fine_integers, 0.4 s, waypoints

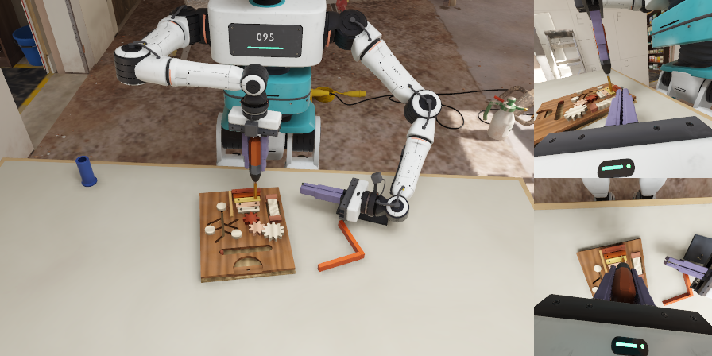R 384 -13 166, 1 -1 -100, 17 98 -1, 33. L 384 130 82, -33 -94 -7, -94 34 0, 2. Base. Camera 1364 77 975, -75 -4 -66, -6 100 0
38419,-1287,16579,2722,31199,-96,3344,38375,12965,8200,9967,-14125,9261,229,0,0,0

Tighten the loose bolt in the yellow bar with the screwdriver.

38265,-1242,16014,2709,31313,-39,2348,38407,12981,8175,9964,-14120,9262,483,-1,1,1
